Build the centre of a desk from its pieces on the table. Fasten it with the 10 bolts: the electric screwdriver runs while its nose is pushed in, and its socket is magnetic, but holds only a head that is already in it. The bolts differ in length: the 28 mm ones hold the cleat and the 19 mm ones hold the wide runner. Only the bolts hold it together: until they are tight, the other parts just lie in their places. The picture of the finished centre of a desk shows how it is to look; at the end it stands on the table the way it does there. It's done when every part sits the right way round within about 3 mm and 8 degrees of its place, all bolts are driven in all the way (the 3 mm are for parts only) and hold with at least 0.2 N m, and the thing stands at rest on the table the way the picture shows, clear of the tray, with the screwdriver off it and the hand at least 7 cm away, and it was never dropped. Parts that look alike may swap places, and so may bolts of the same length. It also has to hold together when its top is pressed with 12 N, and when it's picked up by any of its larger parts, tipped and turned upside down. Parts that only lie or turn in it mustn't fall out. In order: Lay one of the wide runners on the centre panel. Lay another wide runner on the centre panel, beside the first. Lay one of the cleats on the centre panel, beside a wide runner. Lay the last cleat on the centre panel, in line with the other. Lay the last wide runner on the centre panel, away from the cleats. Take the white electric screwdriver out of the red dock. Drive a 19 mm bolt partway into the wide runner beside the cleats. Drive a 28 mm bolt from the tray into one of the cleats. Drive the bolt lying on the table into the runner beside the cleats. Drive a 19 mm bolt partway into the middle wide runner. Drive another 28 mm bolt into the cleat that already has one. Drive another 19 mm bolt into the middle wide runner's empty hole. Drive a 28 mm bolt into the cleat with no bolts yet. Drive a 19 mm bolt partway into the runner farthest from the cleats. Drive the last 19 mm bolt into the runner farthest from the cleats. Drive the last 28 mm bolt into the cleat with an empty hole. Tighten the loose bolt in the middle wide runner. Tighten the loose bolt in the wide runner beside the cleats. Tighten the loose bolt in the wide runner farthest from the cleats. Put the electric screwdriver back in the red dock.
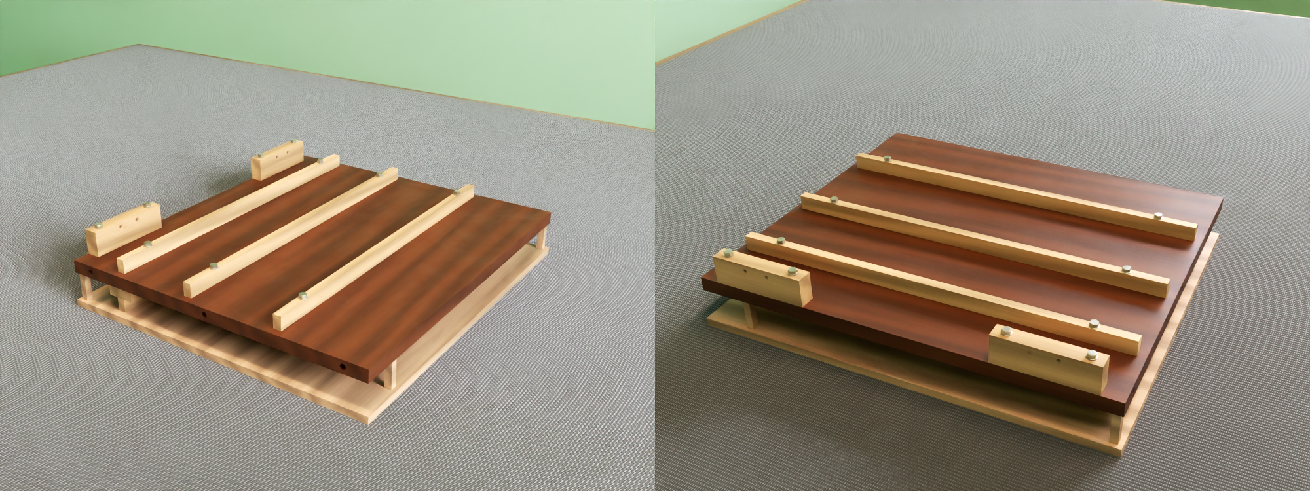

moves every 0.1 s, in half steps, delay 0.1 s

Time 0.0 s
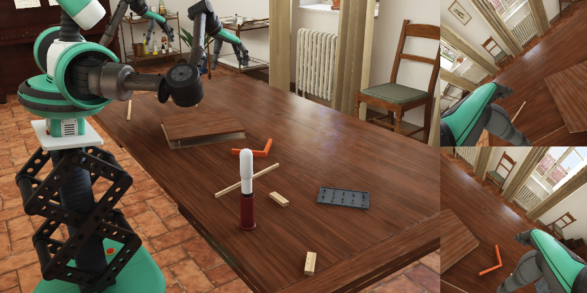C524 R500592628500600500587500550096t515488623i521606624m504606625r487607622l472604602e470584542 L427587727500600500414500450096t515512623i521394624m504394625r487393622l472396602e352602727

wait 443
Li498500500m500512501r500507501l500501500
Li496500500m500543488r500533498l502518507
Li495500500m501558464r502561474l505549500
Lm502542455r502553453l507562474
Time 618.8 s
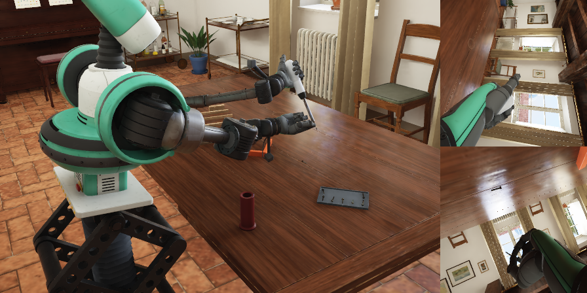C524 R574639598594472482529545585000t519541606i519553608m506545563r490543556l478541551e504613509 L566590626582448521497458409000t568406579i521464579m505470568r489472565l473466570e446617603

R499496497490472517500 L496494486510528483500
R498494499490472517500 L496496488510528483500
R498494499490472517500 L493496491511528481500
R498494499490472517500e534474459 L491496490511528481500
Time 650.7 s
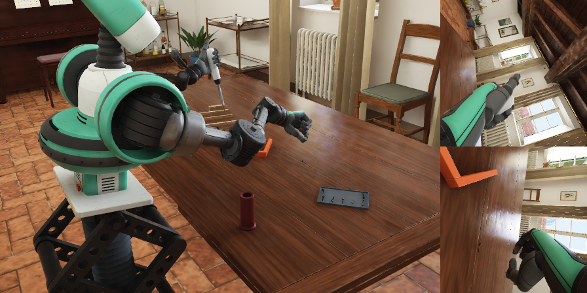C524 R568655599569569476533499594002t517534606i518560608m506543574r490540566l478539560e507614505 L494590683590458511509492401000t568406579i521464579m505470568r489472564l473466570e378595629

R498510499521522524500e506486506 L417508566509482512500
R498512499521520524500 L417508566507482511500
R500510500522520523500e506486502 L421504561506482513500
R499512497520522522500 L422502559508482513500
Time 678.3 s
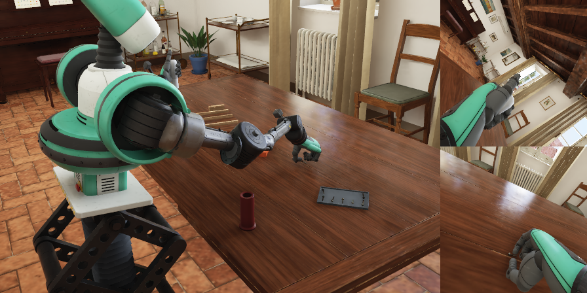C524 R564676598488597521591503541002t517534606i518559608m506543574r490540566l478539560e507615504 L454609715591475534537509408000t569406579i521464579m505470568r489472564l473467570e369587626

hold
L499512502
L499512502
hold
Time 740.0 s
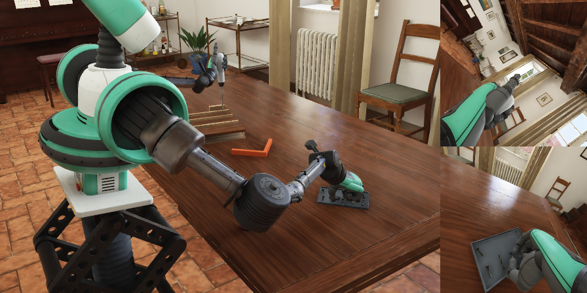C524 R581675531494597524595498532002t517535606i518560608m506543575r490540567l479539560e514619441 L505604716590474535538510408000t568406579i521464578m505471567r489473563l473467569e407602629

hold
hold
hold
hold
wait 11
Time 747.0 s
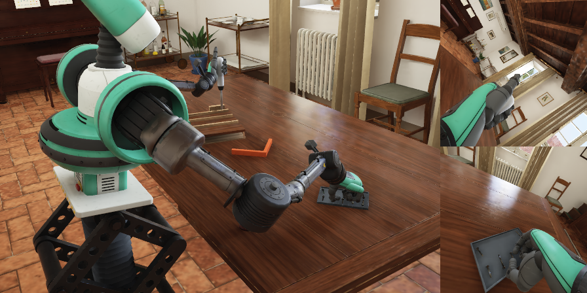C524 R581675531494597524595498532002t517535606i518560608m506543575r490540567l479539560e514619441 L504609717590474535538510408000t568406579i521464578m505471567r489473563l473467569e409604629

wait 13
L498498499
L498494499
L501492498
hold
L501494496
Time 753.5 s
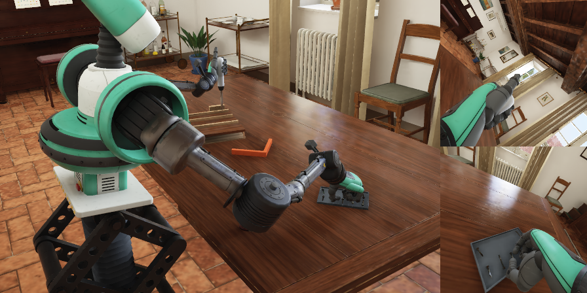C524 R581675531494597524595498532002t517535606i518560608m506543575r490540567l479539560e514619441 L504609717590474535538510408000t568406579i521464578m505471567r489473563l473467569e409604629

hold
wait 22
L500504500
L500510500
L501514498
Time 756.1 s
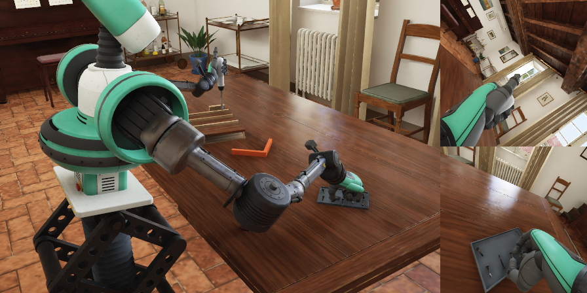C524 R581675531494597524595498532002t517535606i518560608m506543575r490540567l479539560e514619441 L504609717590474535538510408000t568406579i521464578m505471567r489473563l473467569e409604628

L500514500
L500514500
hold
hold
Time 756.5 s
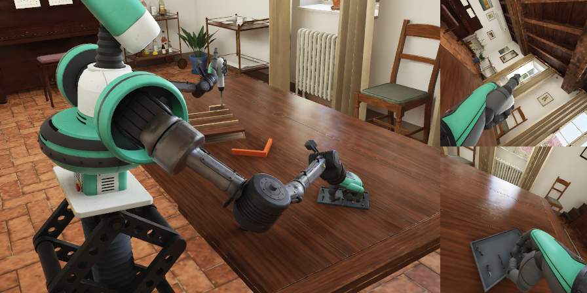C524 R581675531494597524595498532002t517535606i518560608m506543575r490540567l479539560e514619441 L504610717590474535538510408000t569406579i521464578m505471567r489473563l473467569e409605628

L498512499
hold
hold
hold
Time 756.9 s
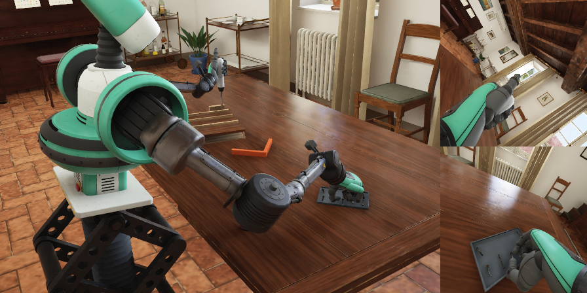C524 R581675531494597524595498532002t517535606i518560608m506543575r490540567l479539560e514619441 L504610717590474535538511408000t569406579i521464578m505471567r489473563l473467569e409605628

hold
Le500534487
L499512502
L497516501
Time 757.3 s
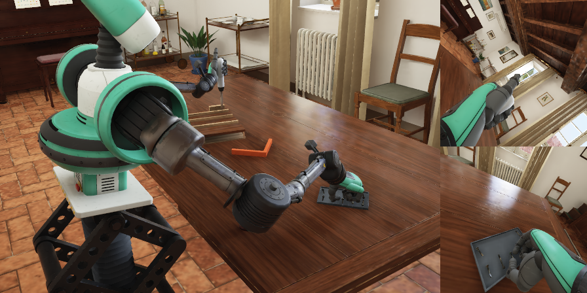C524 R581675531494597524595498532002t517535606i518560608m506543575r490540567l479539560e514619441 L505610717590474534538511408000t569406579i521464578m505471567r489473563l473467569e409607627

hold
hold
hold
L500514500
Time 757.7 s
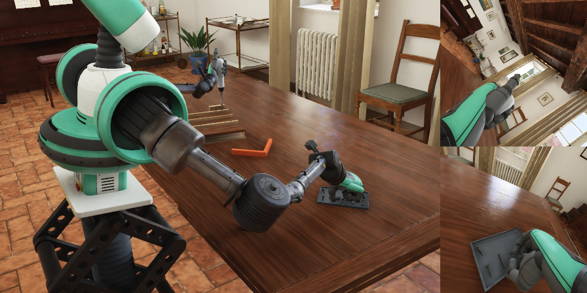C524 R581675531494597524595498532002t517535606i518560608m506543575r490540567l479539560e514619441 L504610717590474535538510408000t569406579i521464578m505471567r489473563l473467569e409609627

hold
hold
L498514499
hold
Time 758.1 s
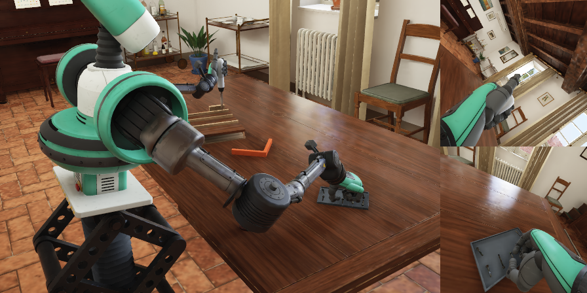C524 R581675531494597524595498532002t517535606i518560608m506543575r490540567l479539560e514619441 L504611717590475535538510408000t569406579i521464578m505471567r489473563l473467569e410609626

hold
L500514500
hold
hold
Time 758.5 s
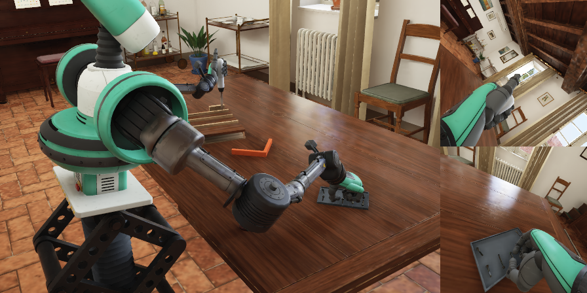C524 R581675531494597524595498532002t517535606i518560608m506543575r490540567l479539560e514619441 L504611717590474535538510408000t569406579i521464578m505471567r489473563l473467569e410609626

R499500502 L498514499
hold
L500514500
L500514500
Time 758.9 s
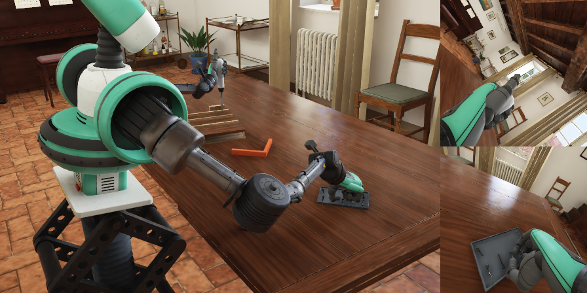C524 R581675531494597524595498532002t517535606i518560608m506543575r490540567l479539560e514619441 L504611717590474535538510408000t569406579i521464578m505471567r489473563l473467569e410609626

hold
L498516499
hold
hold
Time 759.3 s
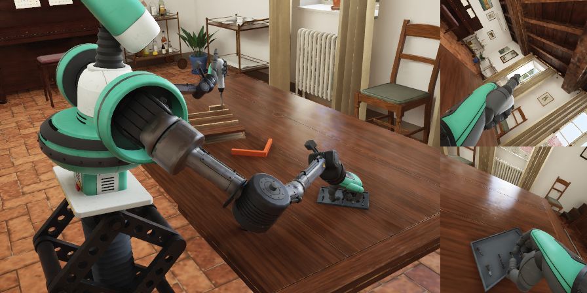C524 R581675531494597524595498532002t517535606i518560608m506543575r490540567l479539560e514619441 L504611717590474535538510408000t569406579i521464578m505471567r489473563l473467569e410609626

L500514500
hold
L500516500
hold
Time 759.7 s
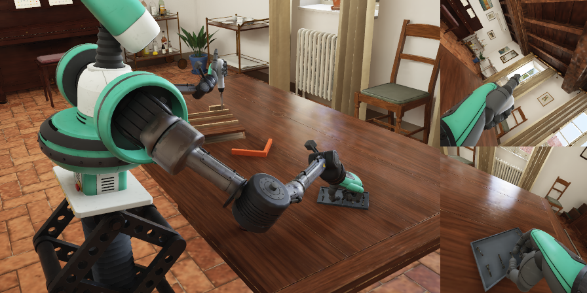C524 R581675531494597524595498532002t517535606i518560608m506543575r490540567l479539560e514619441 L504611717590474535538511408000t569406579i521464578m505471567r489473563l473467569e410609626

hold
hold
hold
hold
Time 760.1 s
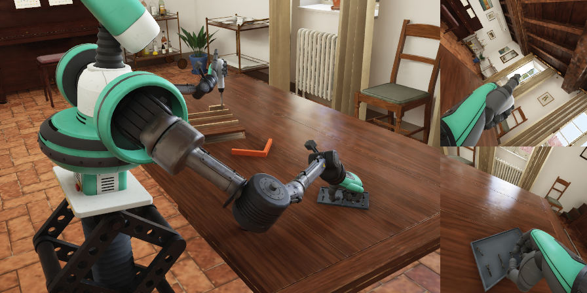C524 R581675531494597524595498532002t517535606i518560608m506543575r490540567l479539560e514619441 L504611717590475535538511408000t569406579i521464578m505471567r489473563l473467569e410609626

hold
hold
hold
hold
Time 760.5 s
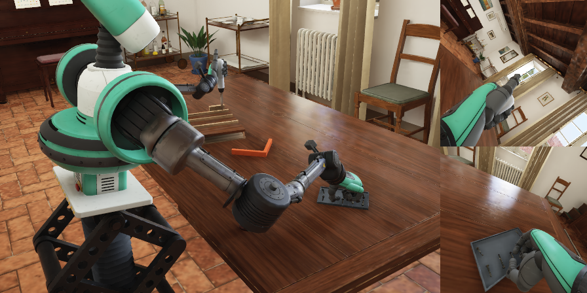C524 R581675531494597524595498532002t517535606i518560608m506543575r490540567l479539560e514619441 L504611717590475535538510408000t569406579i521464578m505471567r489473563l473467569e410609626

L498514499
L498516499
hold
hold
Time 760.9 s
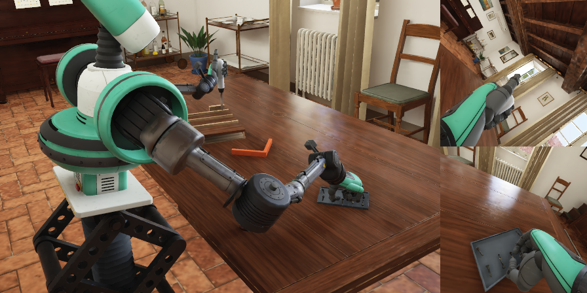C524 R581675531494597524595498532002t517535606i518560608m506543575r490540567l479539560e514619441 L504611717590474535538510408000t569406579i521464578m505471567r489473563l473467569e410609626

hold
hold
hold
hold
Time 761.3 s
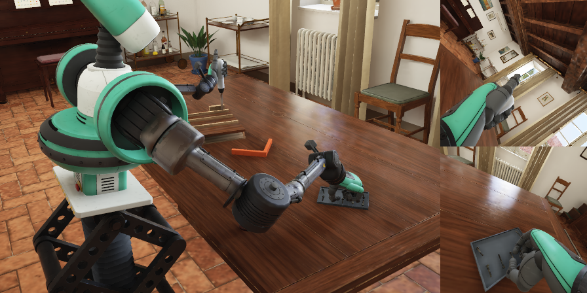C524 R581675531494597524595498532002t517535606i518560608m506543575r490540567l479539560e514619441 L504612717590474535538510408000t569406579i521464578m505471567r489473563l473467569e410609626

hold
hold
hold
hold
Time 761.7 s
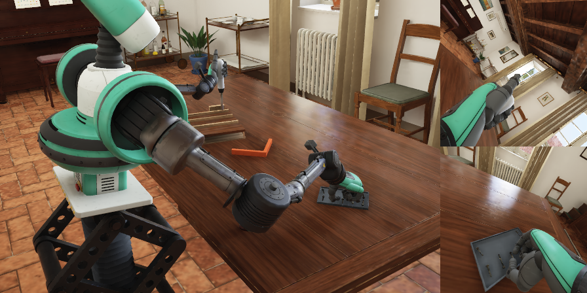C524 R581675531494597524595498532002t517535606i518560608m506543575r490540567l479539560e514619441 L504612717590474535538510408000t569406579i521464578m505471567r489473563l473467569e410609626

L500516500
hold
hold
hold
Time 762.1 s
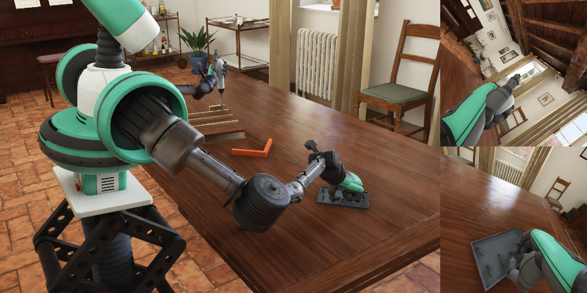C524 R581675531494597524595498532002t517535606i518560608m506543575r490540567l479539560e514619441 L504612717590475535539511408000t569406579i521464578m505471567r489473564l473467569e410609626

hold
hold
hold
hold
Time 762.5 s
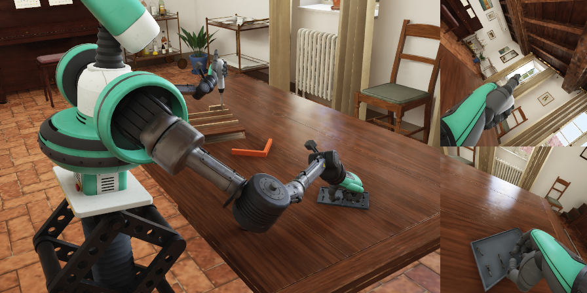C524 R581675531494597524595498532002t517535606i518560608m506543575r490540567l479539560e514619441 L505612717590475535538511408000t569406579i521464578m505471567r489473564l473467569e410609626

hold
hold
hold
hold
